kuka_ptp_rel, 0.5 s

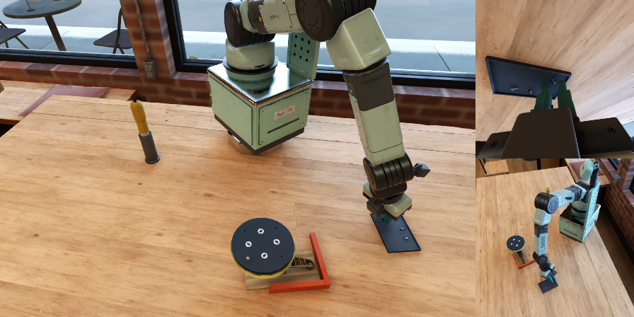R joints -77 63 14 96 22 25 65, -64 469 24, -38 1 -93, -3 -100 0, 14. Camera 496 680 667, -39 -63 -67, -83 55 -4

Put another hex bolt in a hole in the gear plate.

PTP_REL {A1 0.01, A2 0.44, A3 0.01, A4 -0.24, A5 -0.01, A6 -0.18, A7 -0.12}
